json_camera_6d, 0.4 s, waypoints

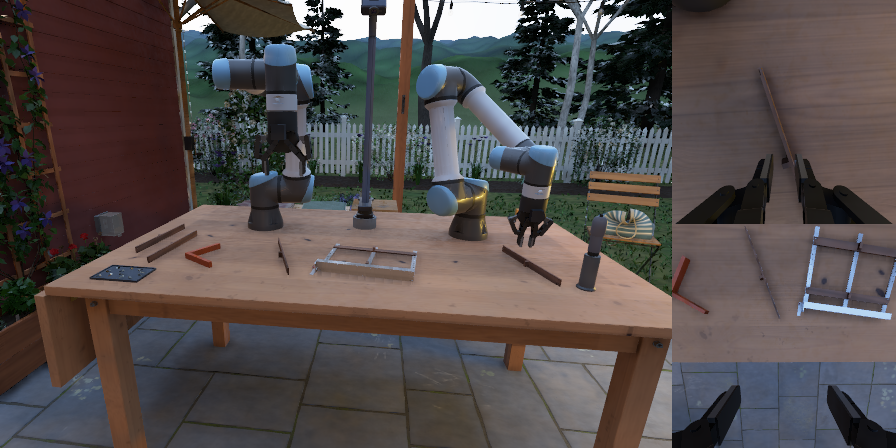R -135 -138 979, 0 96 28, 99 4 -11, 85. L 613 50 1214, 2 92 40, 98 5 -17, 23. Camera 470, 1 -96 -28
{"right": {"position": [-0.135, -0.138, 0.979], "rotation": [0.115, -0.281, 0.953, 0.993, 0.036, -0.109], "gripper": 0.085}, "left": {"position": [0.613, 0.050, 1.214], "rotation": [0.173, -0.396, 0.902, 0.985, 0.052, -0.166], "gripper": 0.023}}

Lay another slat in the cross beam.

{"right": {"position": [-0.135, -0.138, 0.979], "rotation": [0.115, -0.281, 0.953, 0.993, 0.036, -0.109], "gripper": 0.085}, "left": {"position": [0.607, 0.051, 1.207], "rotation": [0.605, -0.515, 0.608, 0.770, 0.184, -0.611], "gripper": 0.026}}
